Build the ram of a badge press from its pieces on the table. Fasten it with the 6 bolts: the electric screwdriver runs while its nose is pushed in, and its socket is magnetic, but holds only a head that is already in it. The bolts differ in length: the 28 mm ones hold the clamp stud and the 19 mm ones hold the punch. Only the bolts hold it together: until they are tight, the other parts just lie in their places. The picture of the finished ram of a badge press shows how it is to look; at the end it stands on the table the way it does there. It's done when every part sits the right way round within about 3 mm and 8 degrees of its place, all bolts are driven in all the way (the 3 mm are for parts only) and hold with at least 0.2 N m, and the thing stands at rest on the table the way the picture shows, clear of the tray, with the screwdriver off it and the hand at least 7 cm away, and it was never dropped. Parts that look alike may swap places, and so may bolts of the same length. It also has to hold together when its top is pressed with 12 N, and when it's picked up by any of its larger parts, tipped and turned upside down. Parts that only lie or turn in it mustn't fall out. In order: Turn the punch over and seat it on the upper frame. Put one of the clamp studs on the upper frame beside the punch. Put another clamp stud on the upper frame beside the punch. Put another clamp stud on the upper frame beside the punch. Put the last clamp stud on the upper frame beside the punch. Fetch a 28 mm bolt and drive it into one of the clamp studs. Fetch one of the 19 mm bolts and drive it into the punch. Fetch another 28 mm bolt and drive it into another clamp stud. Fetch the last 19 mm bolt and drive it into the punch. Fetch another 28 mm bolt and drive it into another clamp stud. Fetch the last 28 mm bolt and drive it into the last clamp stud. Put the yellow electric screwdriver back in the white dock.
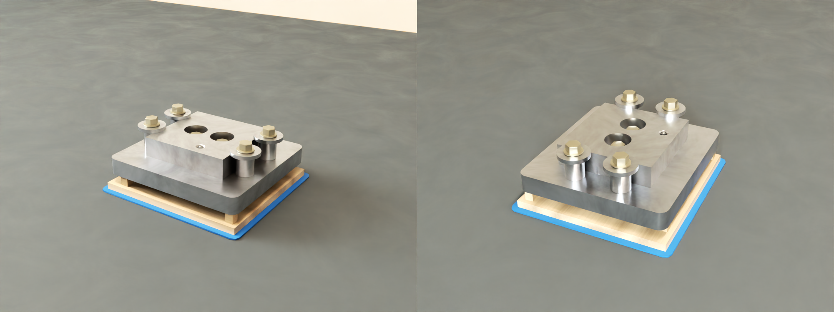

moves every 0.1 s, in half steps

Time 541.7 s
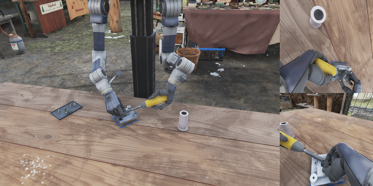C532 R477655447555584504508500400000t518540606i519554607m507545563r490544556l479542551e431618548 L511641451406532494467408523026t516476625i523435624m507435623r490457556l479458551e540620536

hold
Ri501494496
hold
hold
Lt504472491
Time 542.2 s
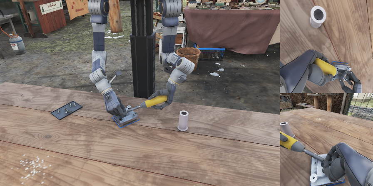C532 R477655447555584504508500400000t518540606i519554607m507545563r490544556l479542551e431618548 L511641450406532494467408523026t516476625i523435624m507435623r490457556l479458551e540620536

hold
hold
hold
hold
hold
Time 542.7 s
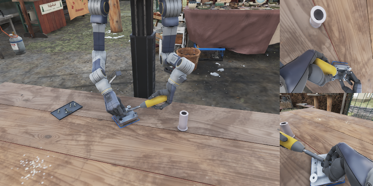C532 R477655447555584504508500400000t518540606i519554607m507545563r490544556l479542551e431618548 L511641450406532494467408523026t516476625i523435624m507435623r490457556l479458551e540620536

Rt501505498
hold
hold
hold
hold
